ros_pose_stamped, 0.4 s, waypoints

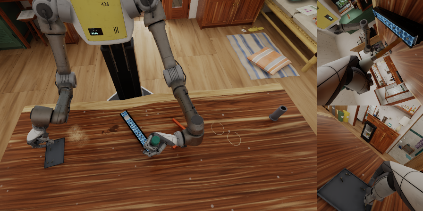R 573 -376 36, 6 9 -99, 24 -97 -7, 0, tips 18 39 122, 19 62 124, 7 47 80, -11 44 71. L 737 153 180, 69 -72 -9, 70 70 -18, 0, tips 22 -64 116, 21 -40 73, 6 -39 73, -10 -37 66. Base. Camera 954 203 869, -56 4 -83, 11 99 -2
right_pose: {position: {x: 0.5730, y: -0.3762, z: 0.0357}, orientation: {x: -0.991, y: -0.122, z: -0.035, w: 0.041}}
right_gripper: {position: 0.0000}
right_thumb: {thumb_x: 0.0178, thumb_y: 0.0395, thumb_z: 0.1221}
right_index: {index_x: 0.0189, index_y: 0.0617, index_z: 0.1235}
right_middle: {middle_x: 0.0067, middle_y: 0.0469, middle_z: 0.0800}
right_ring: {ring_x: -0.0110, ring_y: 0.0436, ring_z: 0.0712}
left_pose: {position: {x: 0.7375, y: 0.1526, z: 0.1802}, orientation: {x: 0.225, y: 0.701, z: -0.319, w: 0.597}}
left_gripper: {position: 0.0000}
left_thumb: {thumb_x: 0.0224, thumb_y: -0.0635, thumb_z: 0.1157}
left_index: {index_x: 0.0214, index_y: -0.0405, index_z: 0.0731}
left_middle: {middle_x: 0.0063, middle_y: -0.0394, middle_z: 0.0728}
left_ring: {ring_x: -0.0101, ring_y: -0.0366, ring_z: 0.0662}
base: {forward: 0.0000, left: 0.0000, turn_left: 0.000}

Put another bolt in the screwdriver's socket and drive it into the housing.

right_pose: {position: {x: 0.5731, y: -0.3761, z: 0.0352}, orientation: {x: -0.991, y: -0.122, z: -0.035, w: 0.041}}
right_thumb: {thumb_x: 0.0179, thumb_y: 0.0392, thumb_z: 0.1220}
right_index: {index_x: 0.0188, index_y: 0.0616, index_z: 0.1235}
right_middle: {middle_x: 0.0065, middle_y: 0.0470, middle_z: 0.0796}
right_ring: {ring_x: -0.0110, ring_y: 0.0437, ring_z: 0.0711}
left_pose: {position: {x: 0.7105, y: 0.1422, z: 0.1895}, orientation: {x: 0.284, y: 0.662, z: -0.261, w: 0.642}}
left_thumb: {thumb_x: 0.0235, thumb_y: -0.0711, thumb_z: 0.1109}
left_index: {index_x: 0.0217, index_y: -0.0474, index_z: 0.0611}
left_middle: {middle_x: 0.0052, middle_y: -0.0495, middle_z: 0.0639}
left_ring: {ring_x: -0.0110, ring_y: -0.0449, ring_z: 0.0586}
base: {forward: 0.0001, left: -0.0001, turn_left: 0.000}
